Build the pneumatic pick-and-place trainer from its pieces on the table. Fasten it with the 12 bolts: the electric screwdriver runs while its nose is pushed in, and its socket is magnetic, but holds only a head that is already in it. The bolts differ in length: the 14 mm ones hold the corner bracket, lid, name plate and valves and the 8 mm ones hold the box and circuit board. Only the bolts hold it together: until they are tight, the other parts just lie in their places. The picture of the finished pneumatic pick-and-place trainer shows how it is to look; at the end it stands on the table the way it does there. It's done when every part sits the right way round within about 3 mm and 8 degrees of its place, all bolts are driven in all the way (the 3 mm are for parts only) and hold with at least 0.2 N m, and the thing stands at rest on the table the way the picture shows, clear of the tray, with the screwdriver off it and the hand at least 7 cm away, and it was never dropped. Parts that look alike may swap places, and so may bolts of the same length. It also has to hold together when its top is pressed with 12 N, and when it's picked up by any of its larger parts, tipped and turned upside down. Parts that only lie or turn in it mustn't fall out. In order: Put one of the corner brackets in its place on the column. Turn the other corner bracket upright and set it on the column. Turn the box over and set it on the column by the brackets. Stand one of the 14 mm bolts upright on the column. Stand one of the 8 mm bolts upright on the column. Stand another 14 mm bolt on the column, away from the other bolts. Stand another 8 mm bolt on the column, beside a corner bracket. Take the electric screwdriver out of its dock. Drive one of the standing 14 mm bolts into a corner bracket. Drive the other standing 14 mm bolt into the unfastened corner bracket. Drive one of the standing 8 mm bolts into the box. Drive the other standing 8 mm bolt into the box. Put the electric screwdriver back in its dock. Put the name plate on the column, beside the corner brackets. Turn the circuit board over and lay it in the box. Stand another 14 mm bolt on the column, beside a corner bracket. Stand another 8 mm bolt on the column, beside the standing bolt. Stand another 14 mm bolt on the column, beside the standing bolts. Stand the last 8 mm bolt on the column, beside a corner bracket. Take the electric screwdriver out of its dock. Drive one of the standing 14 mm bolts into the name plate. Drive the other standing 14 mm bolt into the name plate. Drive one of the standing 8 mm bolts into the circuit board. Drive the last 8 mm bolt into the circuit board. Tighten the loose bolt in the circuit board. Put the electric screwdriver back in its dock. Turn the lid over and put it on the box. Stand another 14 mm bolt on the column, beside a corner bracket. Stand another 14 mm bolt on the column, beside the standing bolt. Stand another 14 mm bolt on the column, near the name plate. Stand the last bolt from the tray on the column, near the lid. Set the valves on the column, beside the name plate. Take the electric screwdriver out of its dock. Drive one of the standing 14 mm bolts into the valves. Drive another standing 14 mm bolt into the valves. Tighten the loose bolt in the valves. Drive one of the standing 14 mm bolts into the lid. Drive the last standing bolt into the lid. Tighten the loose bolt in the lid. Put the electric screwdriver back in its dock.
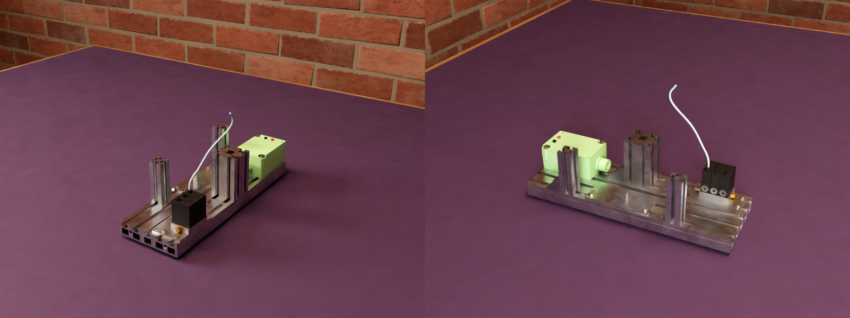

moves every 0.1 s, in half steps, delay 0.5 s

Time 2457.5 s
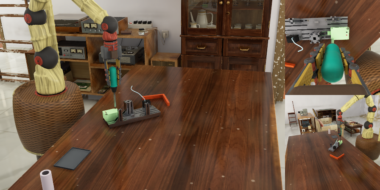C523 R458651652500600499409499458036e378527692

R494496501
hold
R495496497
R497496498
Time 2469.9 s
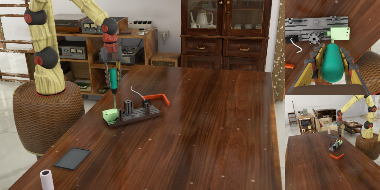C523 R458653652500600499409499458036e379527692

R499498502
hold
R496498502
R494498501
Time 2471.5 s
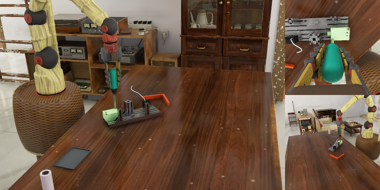C523 R458653651500600499409500458036e379527691

hold
hold
hold
hold
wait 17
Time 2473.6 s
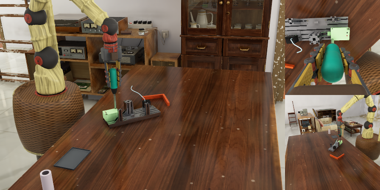C523 R458653652500600499409499458036e379527691

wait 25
R497498501
R497502501
R497506501
R497508501
hold
R497506501
R497506501
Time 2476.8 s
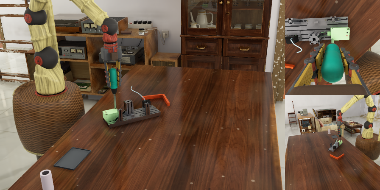C523 R458653652500600499409499458036e379527691

R497508501
hold
hold
R496508499
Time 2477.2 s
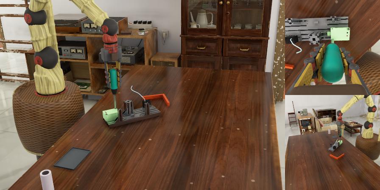C523 R458654652500600499409499458036e379527691

hold
hold
hold
hold
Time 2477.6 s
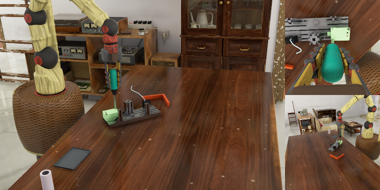C523 R459654652500600499409499458036e380527691

hold
hold
R497506501
hold
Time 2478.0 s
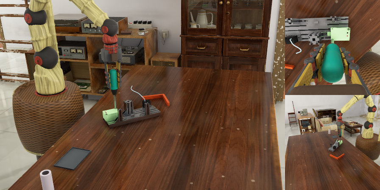C523 R458654652500600499409499458036e380528691

hold
hold
R496508499
hold
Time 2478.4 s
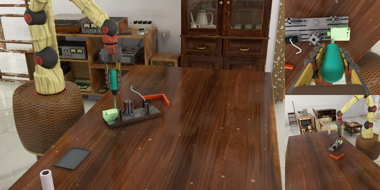C523 R459655652500600499409499458036e380528691

hold
R497508501
hold
hold
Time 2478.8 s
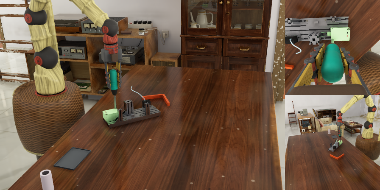C523 R458655652500600499409499458036e380528691

hold
R496508499
hold
hold
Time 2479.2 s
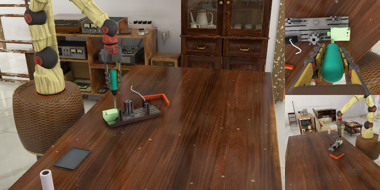C523 R459655652500600499409499458036e380528691

R497508501
hold
R497508501
hold
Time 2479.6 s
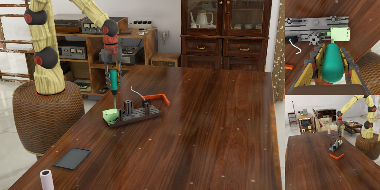C523 R458655651500600499409499458036e380528691

hold
R496508499
hold
hold
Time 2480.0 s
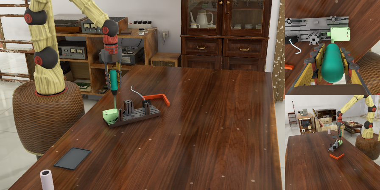C523 R459655652499600499409499458036e381528691

R497508501
hold
hold
R496508499
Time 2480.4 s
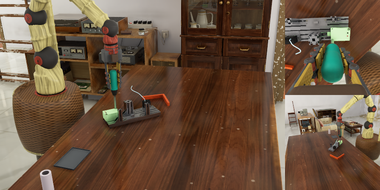C523 R459655651500600499409499458036e381528691

hold
hold
R497510501
hold
